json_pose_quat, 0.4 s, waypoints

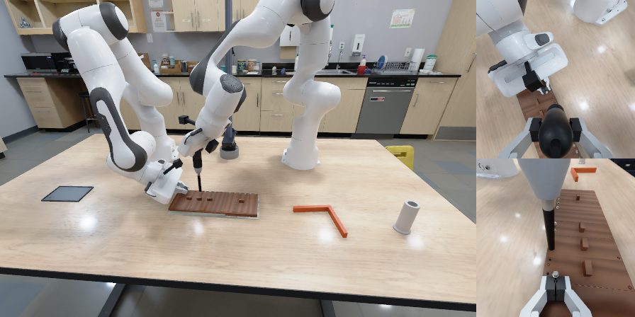R 368 -127 35, -8 86 -50, 100 9 0, 2. L 358 -66 198, -22 -49 -84, -91 42 0, 33. Camera 1050 144 532, -88 -8 -46, -9 100 -1
{"right": {"position": [0.368, -0.127, 0.035], "rotation": [0.369, -0.585, -0.638, -0.338], "gripper": 0.002}, "left": {"position": [0.358, -0.066, 0.198], "rotation": [0.234, 0.516, -0.810, 0.151], "gripper": 0.033}}

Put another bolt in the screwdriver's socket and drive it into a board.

{"right": {"rotation": [0.368, -0.587, -0.638, -0.336], "gripper": 0.000}, "left": {"position": [0.357, -0.067, 0.196], "rotation": [0.234, 0.518, -0.809, 0.150], "gripper": 0.001}}
